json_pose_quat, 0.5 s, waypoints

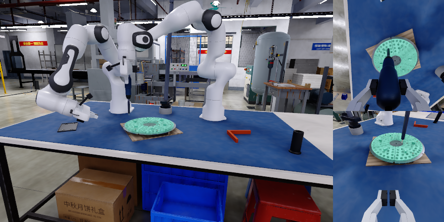R 516 -274 95, -52 75 -42, 82 57 0, 4. L 456 -104 285, 1 0 -100, -97 -25 -1, 36. Camera 1406 326 380, -95 -21 -24, -22 97 1
{"right": {"position": [0.516, -0.274, 0.095], "rotation": [0.478, -0.392, -0.745, -0.251], "gripper": 0.004}, "left": {"position": [0.456, -0.104, 0.285], "rotation": [0.002, -0.790, 0.613, -0.002], "gripper": 0.036}}

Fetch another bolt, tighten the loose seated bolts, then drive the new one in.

{"right": {"position": [0.524, -0.326, 0.088], "rotation": [0.379, -0.334, -0.851, -0.148], "gripper": 0.007}, "left": {"position": [0.436, -0.046, 0.244], "rotation": [0.004, -0.791, 0.612, 0.000], "gripper": 0.027}}
